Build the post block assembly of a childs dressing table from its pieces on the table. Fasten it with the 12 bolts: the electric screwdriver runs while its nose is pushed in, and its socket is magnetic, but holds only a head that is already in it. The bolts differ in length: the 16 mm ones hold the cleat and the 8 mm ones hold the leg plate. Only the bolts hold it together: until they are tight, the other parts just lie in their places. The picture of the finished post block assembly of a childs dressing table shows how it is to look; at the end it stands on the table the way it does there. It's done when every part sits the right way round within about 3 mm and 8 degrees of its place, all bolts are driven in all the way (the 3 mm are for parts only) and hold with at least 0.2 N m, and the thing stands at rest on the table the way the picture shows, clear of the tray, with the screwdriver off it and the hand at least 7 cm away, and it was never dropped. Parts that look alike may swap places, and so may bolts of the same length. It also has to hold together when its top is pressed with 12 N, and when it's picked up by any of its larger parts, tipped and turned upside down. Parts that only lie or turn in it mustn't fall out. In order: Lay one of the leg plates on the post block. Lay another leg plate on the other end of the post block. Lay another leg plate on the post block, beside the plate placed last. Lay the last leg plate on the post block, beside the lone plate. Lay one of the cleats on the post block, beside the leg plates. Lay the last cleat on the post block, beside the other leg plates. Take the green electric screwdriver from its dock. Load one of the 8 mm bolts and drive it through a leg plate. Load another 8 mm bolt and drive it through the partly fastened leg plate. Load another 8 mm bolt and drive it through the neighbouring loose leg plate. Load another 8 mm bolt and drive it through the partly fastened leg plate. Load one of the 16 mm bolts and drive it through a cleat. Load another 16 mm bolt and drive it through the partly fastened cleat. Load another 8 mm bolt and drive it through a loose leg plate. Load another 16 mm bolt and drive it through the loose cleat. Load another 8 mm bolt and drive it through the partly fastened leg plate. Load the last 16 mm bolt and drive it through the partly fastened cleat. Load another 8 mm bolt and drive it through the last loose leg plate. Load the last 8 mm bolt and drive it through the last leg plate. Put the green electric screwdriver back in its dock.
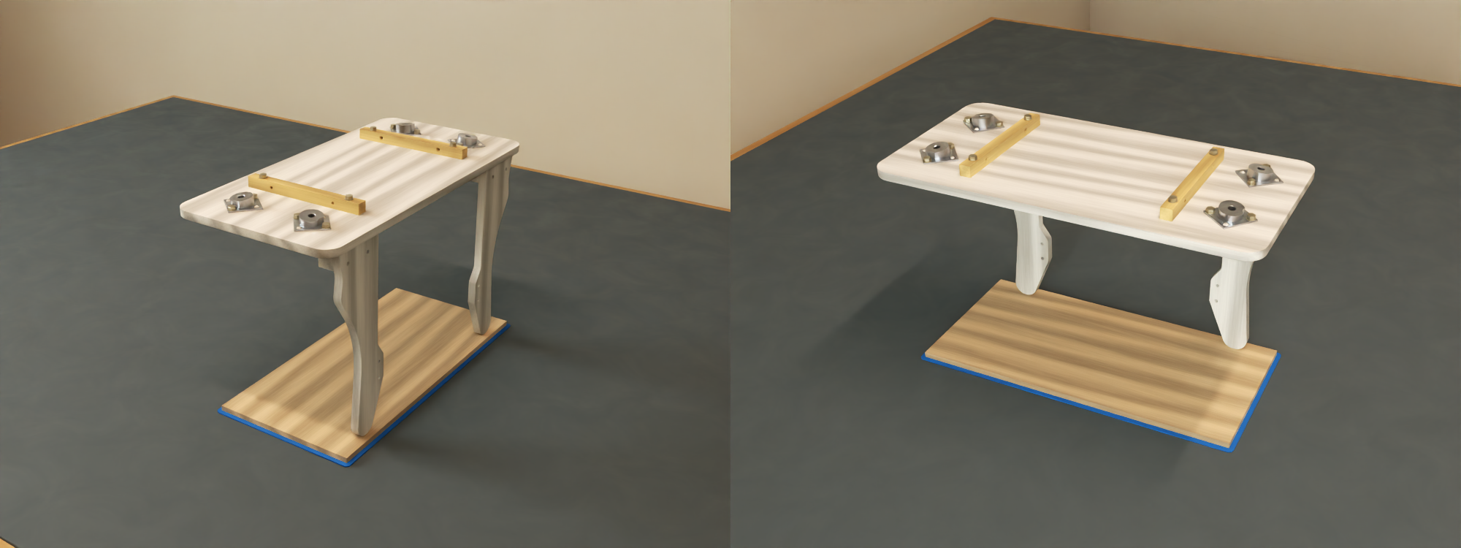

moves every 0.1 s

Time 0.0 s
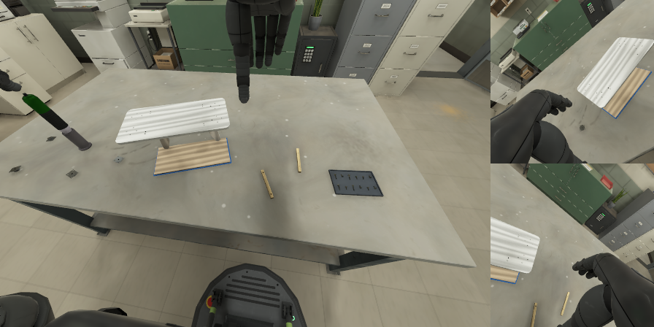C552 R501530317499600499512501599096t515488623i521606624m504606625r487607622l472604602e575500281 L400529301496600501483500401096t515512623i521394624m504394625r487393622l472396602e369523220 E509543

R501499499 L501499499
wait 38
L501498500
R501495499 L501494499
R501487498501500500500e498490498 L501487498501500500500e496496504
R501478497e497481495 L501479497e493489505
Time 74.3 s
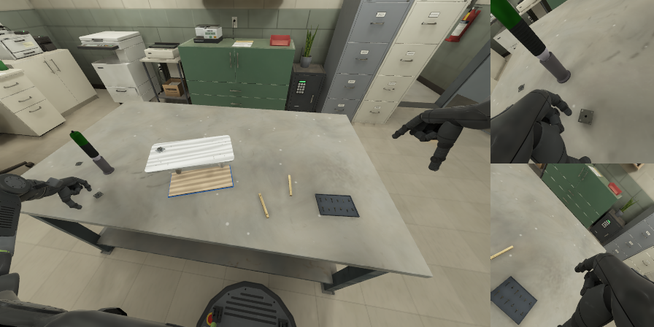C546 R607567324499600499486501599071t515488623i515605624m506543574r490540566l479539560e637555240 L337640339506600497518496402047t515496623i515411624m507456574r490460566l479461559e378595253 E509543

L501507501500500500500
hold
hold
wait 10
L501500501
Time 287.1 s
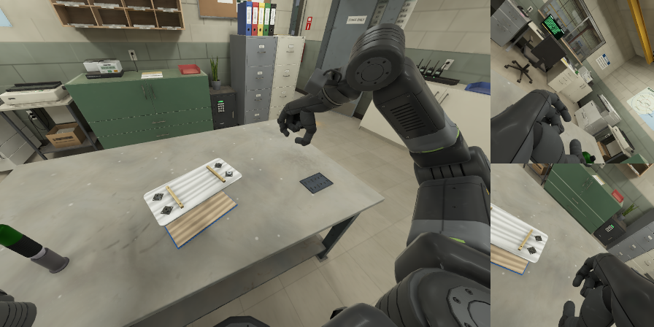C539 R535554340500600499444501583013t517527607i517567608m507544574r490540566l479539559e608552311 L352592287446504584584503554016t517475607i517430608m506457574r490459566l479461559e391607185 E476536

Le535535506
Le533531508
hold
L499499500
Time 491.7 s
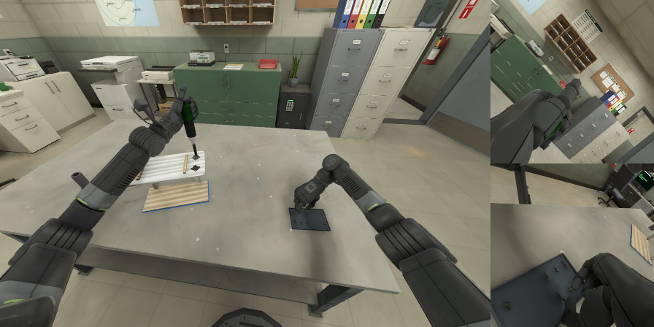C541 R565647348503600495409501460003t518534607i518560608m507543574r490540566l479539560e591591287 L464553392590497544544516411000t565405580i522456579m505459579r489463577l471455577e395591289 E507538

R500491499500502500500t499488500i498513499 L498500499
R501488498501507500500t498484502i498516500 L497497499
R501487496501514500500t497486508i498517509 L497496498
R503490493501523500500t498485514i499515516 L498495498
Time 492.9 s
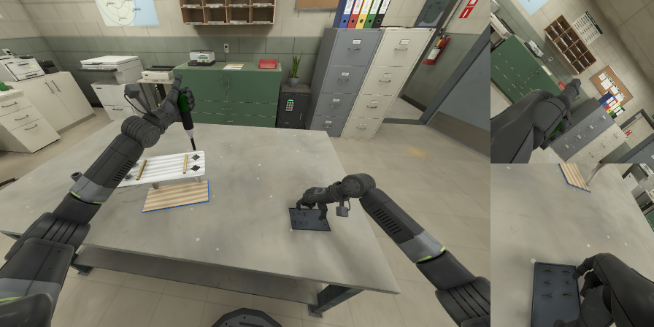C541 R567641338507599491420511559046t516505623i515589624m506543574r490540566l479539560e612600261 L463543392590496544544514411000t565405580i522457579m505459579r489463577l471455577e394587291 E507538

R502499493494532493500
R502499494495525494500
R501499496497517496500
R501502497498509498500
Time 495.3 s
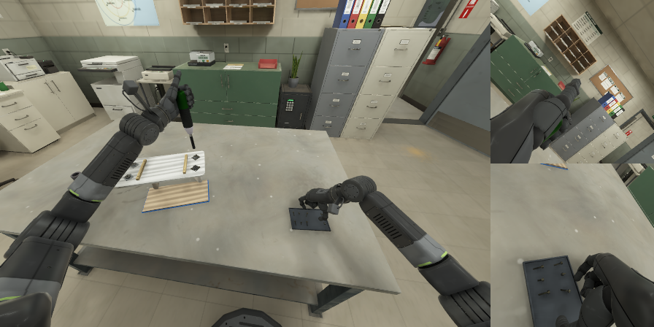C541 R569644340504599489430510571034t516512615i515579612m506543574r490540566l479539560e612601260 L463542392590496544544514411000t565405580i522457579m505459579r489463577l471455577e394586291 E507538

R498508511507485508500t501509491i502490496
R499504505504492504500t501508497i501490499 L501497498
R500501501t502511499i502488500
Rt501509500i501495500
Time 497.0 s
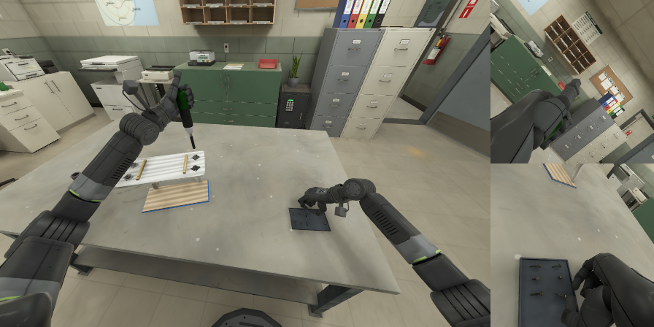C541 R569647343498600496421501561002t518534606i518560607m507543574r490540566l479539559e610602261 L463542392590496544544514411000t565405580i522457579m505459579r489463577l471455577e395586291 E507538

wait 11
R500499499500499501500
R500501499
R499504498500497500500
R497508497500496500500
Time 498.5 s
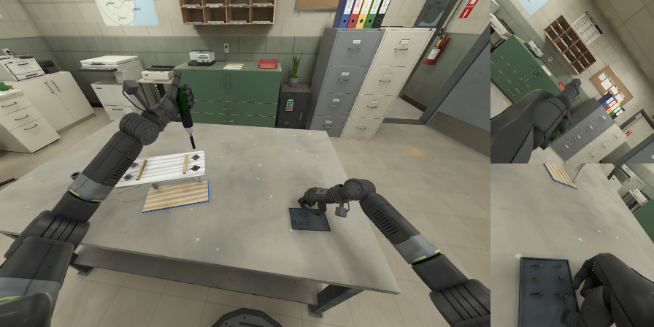C541 R569647343497600495420501560002t518534606i518560607m507543574r490540566l479539559e610602261 L463542392590496544544514411000t565405580i522457579m505459579r489463577l471455577e395586291 E507538

R497511496500495500500
R498512497
R499510498500498500500
R500506499
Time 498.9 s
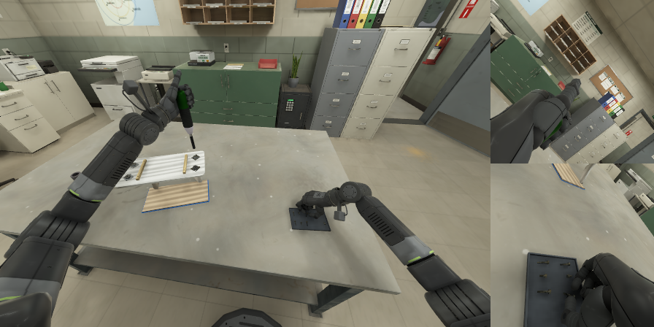C541 R568652343498600495417501556002t518534606i518560607m507543574r490540566l479539559e608604261 L463542392590496544544514411000t565405580i522457579m505459579r489463577l471455577e395586291 E507538

R500503499
hold
hold
hold
Rt499500500
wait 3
R501500499t500503499i500497499m500500498r500500498l500500499
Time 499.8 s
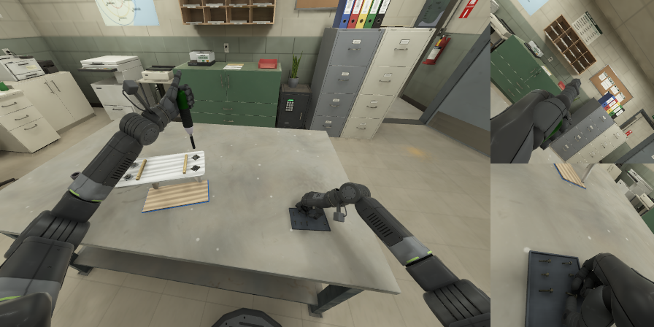C541 R568653343498600495417501555002t517534606i518560607m507543574r490540566l479539559e608604261 L463542392590496544544514411000t565405580i522457579m505459579r489463577l471455577e395586291 E507538

Rt501505498i501496498m500500497r500500497l500500497
Rm500500497r500500497l501500497
R500500499i500498499m500500497r500500497
R500500499m500500497r500500497l501501498
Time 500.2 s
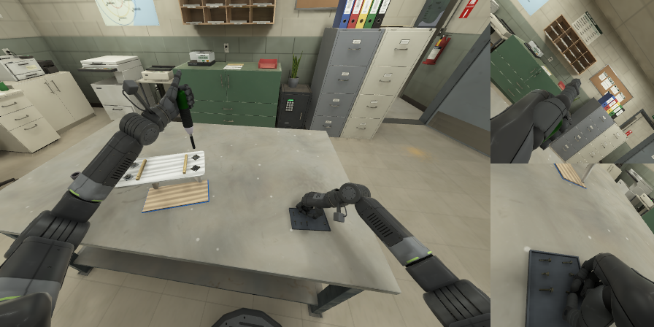C541 R568653343498600495417501555000t518539604i519556606m507543571r490540563l479539556e608604261 L463542392590496544544514411000t565405580i522457579m505459579r489463577l471455577e395586291 E507538

R500501499m500500497r500500497l500500498
Rt500501500i500499501m500500497r500500497l500500498
Ri500498501m500500497r500501497l500500498
R501501499t500502500m500500497l500501498
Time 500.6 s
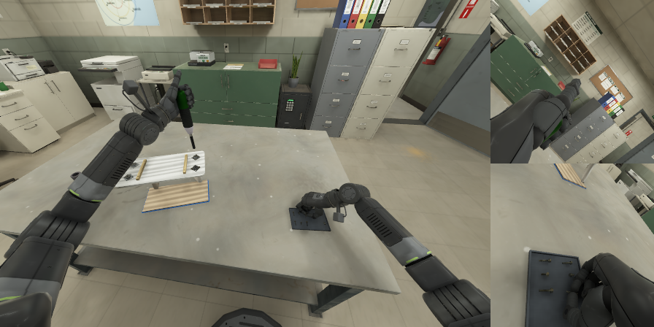C541 R568654343497600495417501555000t518540604i519555605m507543567r490540559l479540554e608604261 L463542392590496544544514411000t565405580i522457579m505459579r489463577l471455577e395587291 E507538

Ri500498500m500500497r500501498l500501498
Rt500502500m500501498
Rr500501498l500501499
Ri500498500m500501499
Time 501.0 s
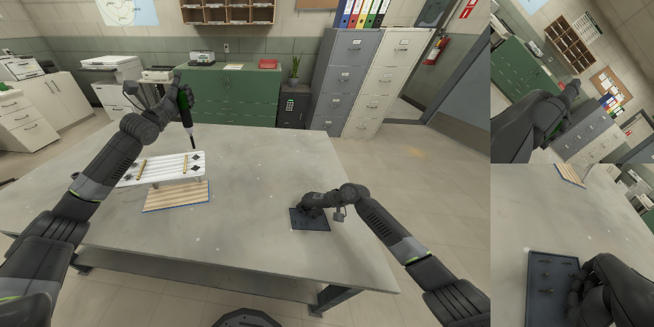C541 R568653343497600495417500555000t518540604i519554606m507544564r490541557l479541552e608604261 L463542392590496544544514411000t565405580i522457579m505459579r489463577l471455577e395587291 E507538

Rm500501499r499501499l500501499
Rr499502499
hold
Rm500500501r500500501l500500501
hold
Rm500500502l501499501
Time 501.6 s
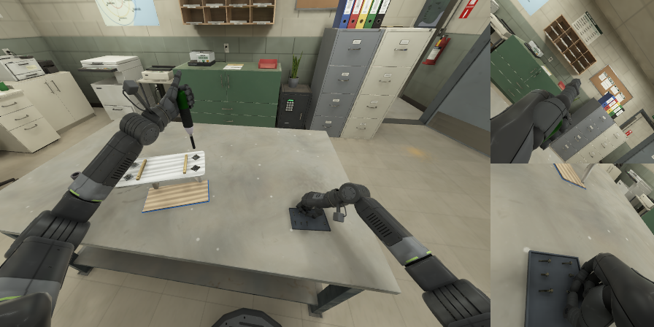C541 R568653343497600495417500555000t518540605i519554606m507545564r490542557l478542552e608604261 L463542392590496544544514411000t565405580i521457579m505459579r489463577l471455577e395587291 E507538

Rr500500501l501499501
Re494507498
Rm500499501r500500501
R501501498l500500501
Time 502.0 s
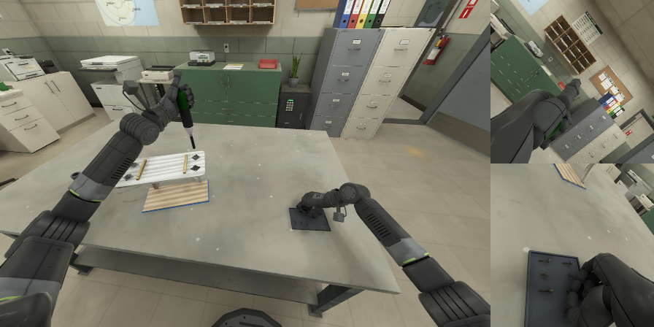C541 R568653343497600495417500555000t518540605i519554606m507545565r490542558l479541552e606606261 L463542392590496544544514411000t565405580i522457579m505459579r489463577l471455577e395587291 E507538

R501500498m500500501r500500501
hold
Rm500500501
hold
hold
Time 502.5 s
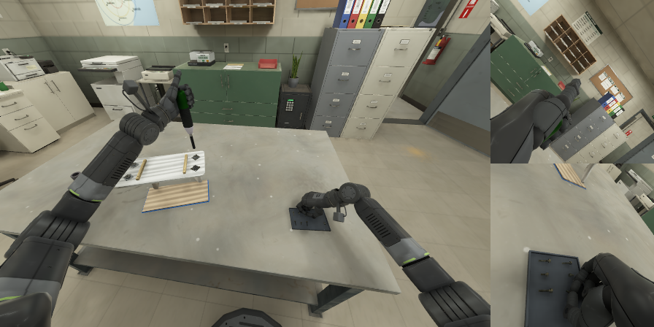C541 R568653343497600495417501555000t518540605i519554606m507544566r490542559l479541554e606606261 L463542392590496544544514411000t565405580i522457579m505459579r489463577l471455577e395586291 E507538

Rl501500501
Rr500499501
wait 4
R501499499r500501499l500500499
R501498499m500500499
R501497499t500501500i500499500
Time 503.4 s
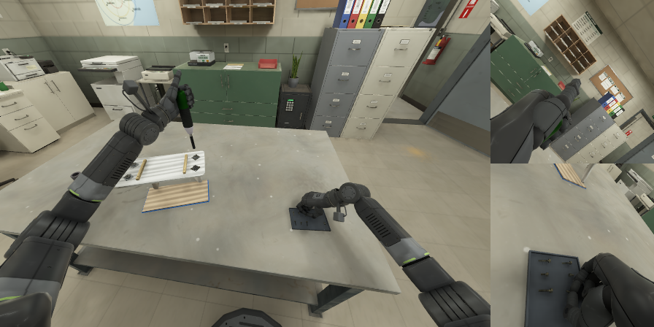C541 R568653343498600495417501555000t518541605i519554606m507544566r490542559l479541554e606606261 L463542392590496544544514411000t565405580i522457579m505459579r489463577l471455577e395586291 E507538

R500496499
R500496499m500500501
Rl500500501
Rm499500502r500499501
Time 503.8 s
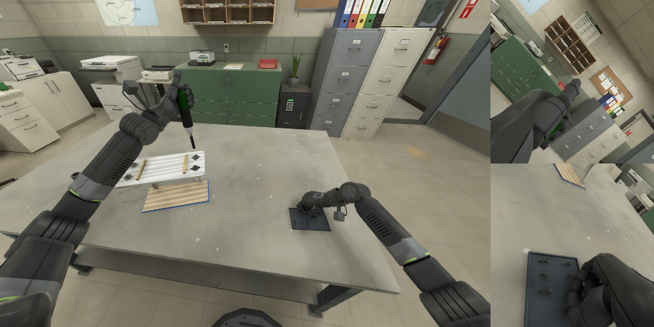C541 R568652343498600495417501555000t518541605i519554607m506544567r490541560l478541554e607606261 L463542392590496544544514411000t565405580i522457579m505459579r489463577l471455577e395586291 E507538

hold
hold
Ri500498499m500500501r500500501l501499501
R500501499t500504499i501496498m500500499r500500499l501500500
R500503499t500504498i501495497m500501498r500501498l500501498
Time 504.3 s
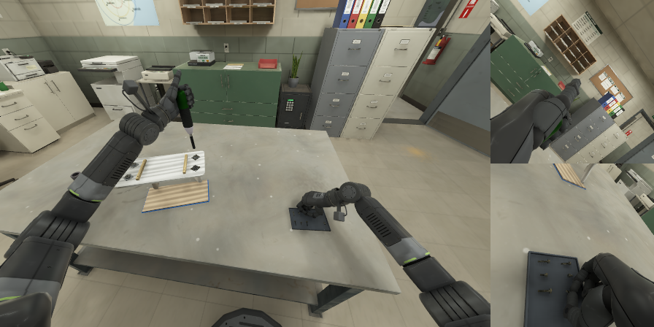C541 R568653343498600495417501555000t518541605i519554607m506544567r490541560l479541554e607606261 L463542392590496544544514411000t565405580i521457579m505459579r489463577l471455577e395586291 E507538

R500503499m500500497l500500498
R501502499t500505498m500500497r500501498l500500498
Rt500502500i500497499
Rm500500501l500501500
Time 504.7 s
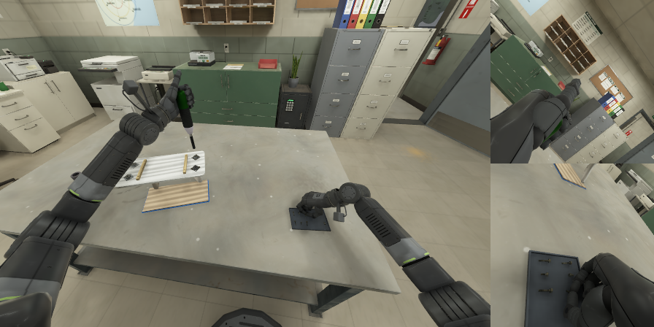C541 R568653343498600495417501555000t518541605i519554607m506544564r490542557l478541552e606606261 L463542392590496544544514411000t565405580i522457579m505459579r489463577l471455577e395587291 E507538

Rm500500502r500500501l500500501
Rt500502499m500500502
Rm500500502l501499501
Rr500499501
hold
Rl500500501
hold
Re495506499
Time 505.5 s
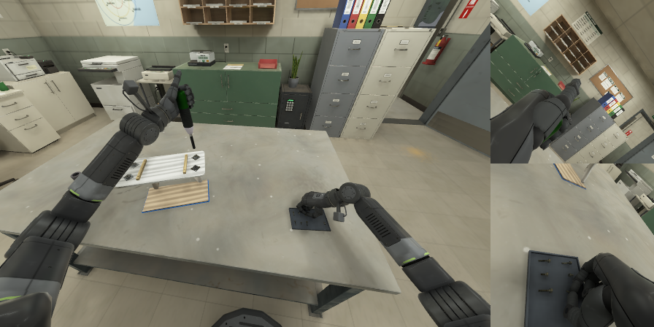C541 R568653343498600495417501555000t518541605i519554607m506544567r490541559l479540554e606606261 L463542392590496544544514411000t565405580i522457579m505459579r489463577l471455577e395586291 E507538

hold
R500500498m500500499r500501499l500500499
R500498498t500502500
R500497498t500501500i500498499
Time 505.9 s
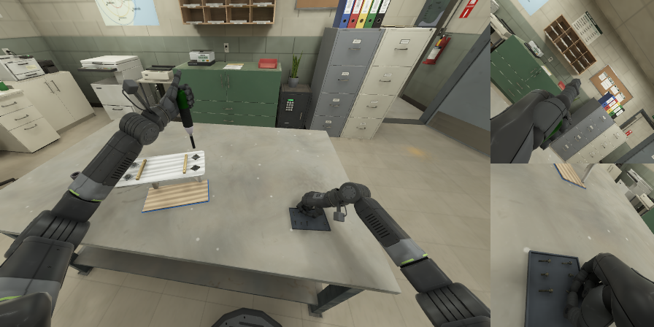C541 R568653343498600495417501555000t518541605i519554607m506544566r490542559l478540553e605607260 L463542392590496544544514411000t565405580i522457579m505459579r489463577l471455577e395586291 E507538

R501497499
Rm500500501r500500501l500500501
hold
Rm500500502r500499501
Rl501500501
Ri500499499r500499501
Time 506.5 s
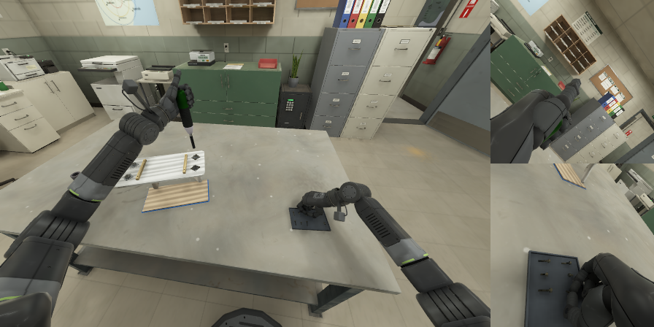C541 R568652343498600495417501555000t518540606i519554607m506544567r490542560l478540554e605607260 L463542392590496544544514411000t565405580i522457579m505459579r489463577l471455577e395586291 E507538

Rm500500501
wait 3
Rm500500501
hold
hold
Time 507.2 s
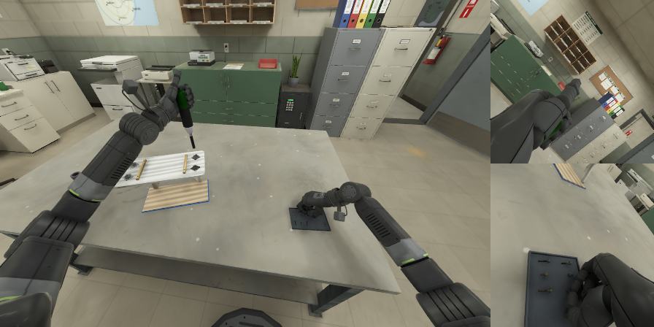C541 R568652343498600495417501555000t518541605i519554607m506543569r490541561l479540555e605607260 L463542392590496544544514411000t565405580i522457579m505459579r489463577l471455577e395586291 E507538

Rr499500501
Rl500500501
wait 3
Rt500500501
hold
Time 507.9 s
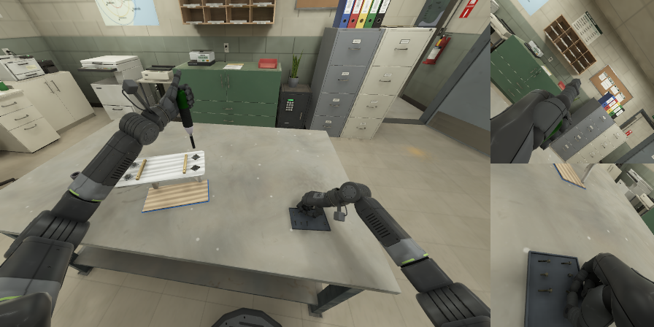C541 R568652343498600495417501555000t518541606i519554607m506543569r490541562l479540556e605607260 L463542392590496544544514411000t565405580i522457579m505459579r489463577l471455577e395586291 E507538

hold
Rt500501499
hold
hold
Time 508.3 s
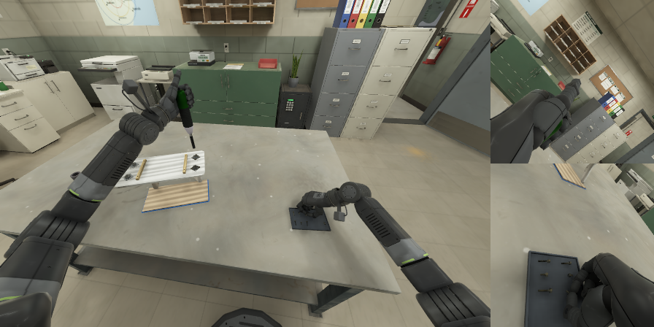C541 R568652343498600495417501555000t518540606i519554607m506543569r490541562l479540556e605607260 L463542392590496544544514411000t565405580i522457579m505459579r489463577l471455577e395586291 E507538

hold
hold
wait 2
Ri500499500
hold
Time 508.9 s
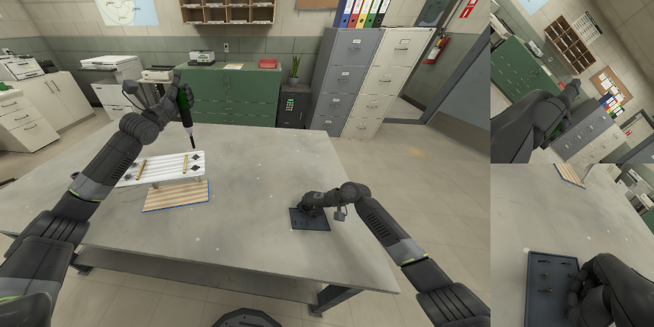C541 R568652343498600495417501555000t518540606i519554607m506543569r490541562l479540556e605607260 L463542392590496544544514411000t565405580i522457579m505459579r489463577l471455577e395586291 E507538

hold
hold
hold
hold
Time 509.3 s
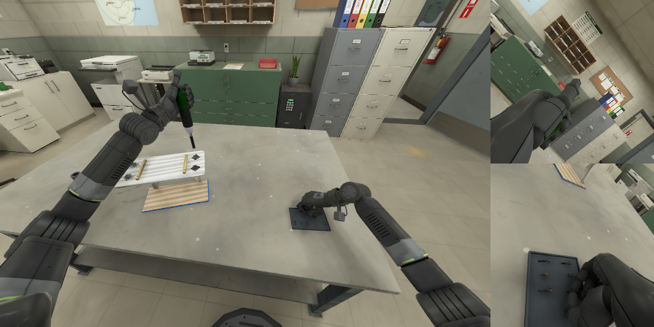C541 R568652343498600495417501555000t518540606i519554607m506543569r490541562l479540556e605607260 L463542392590496544544514411000t565405580i522457579m505459579r489463577l471455577e395586291 E507538

hold
hold
hold
hold
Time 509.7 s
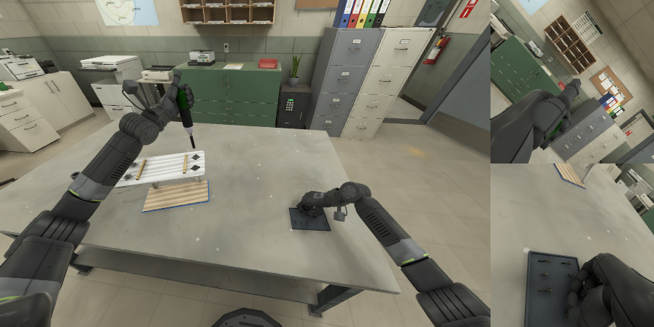C541 R568652343498600495417501555000t518540606i519554607m506543569r490541562l479540556e605607260 L463542392590496544544514411000t565405580i522457579m505459579r489463577l471455577e395586291 E507538

hold
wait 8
R500497499 L504497497500501501500
R500494499 L509496493500502501500
R500488498501501499500 L520495486500505501500
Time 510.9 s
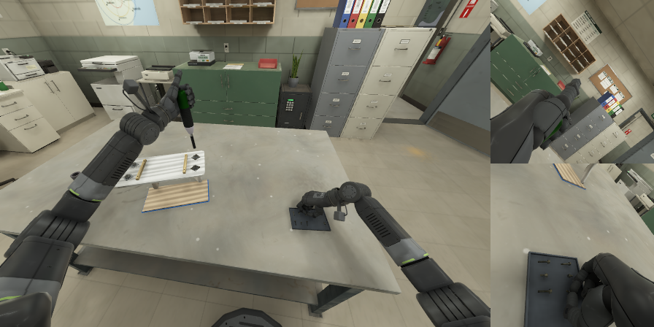C541 R568652343498600495417501555000t518540606i519554607m506543569r490541562l479540556e606607260 L464542391590496543543515411000t565405580i521457579m505459579r489463577l471455577e395586291 E507538

R500482497503502498500 L534495479500509501500e502497503
R499478495506504494500 L544496473499512501500
R499477492510507490500 L549496470500513501500
R497477490513509487500 L549498468500514501500e508500507
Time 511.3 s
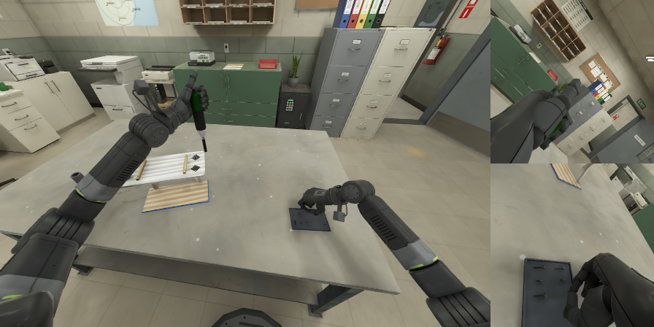C541 R567644342505600502420503560000t518540606i519554607m506543569r490541562l479540556e609606257 L479541382595496530530514406000t565405580i522457579m505459579r489463577l471455577e397587293 E507538

R496476488516511485500 L550499468500514501500e510500509
R495475489517512484500 L550499468500514501500e511499510
R494476489517512483500 L550499470499513501500
R494478490517512482500 L550498470500513501500e516497513
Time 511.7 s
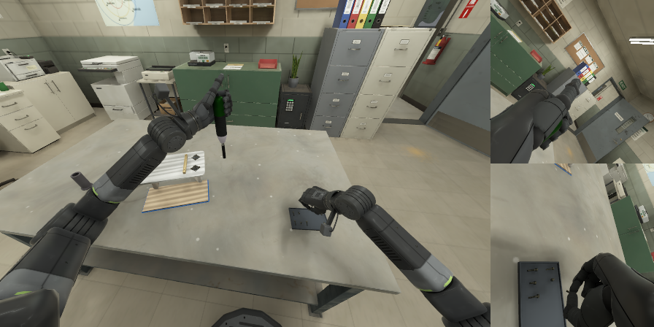C541 R566635338528594521431504572000t518540606i519554607m506543569r490541562l479540556e611607252 L499541369599496512512514402000t565405580i522457579m505459579r489463577l471455577e402588297 E507538

R494481491516512481500 L550498469500514501500
R495486492515511479500 L549498468500514501500
R495489492513510478500 L550499468500514501500
R495492493512510477500 L550499469500513501500
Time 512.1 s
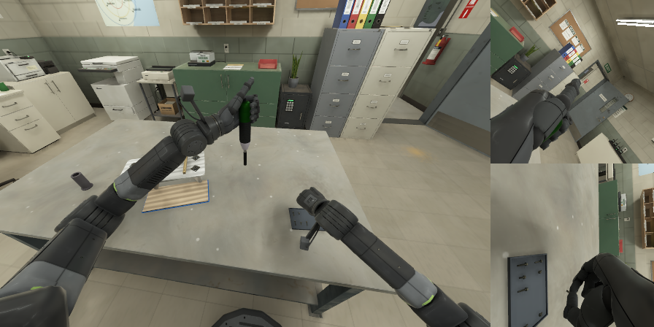C541 R565629335555577533444505583000t518540606i519554607m506543569r490541562l479540556e606611252 L518541356600496493494514401000t565405580i522457579m505459579r489463577l471455577e410587303 E507538

R495492493512510477500 L549499469500513501500e526495515
R496493493512510476500 L548498470500513501500
R496493493512510476500 L547498470500513501500
R496493494512510477500 L541498474500512501500
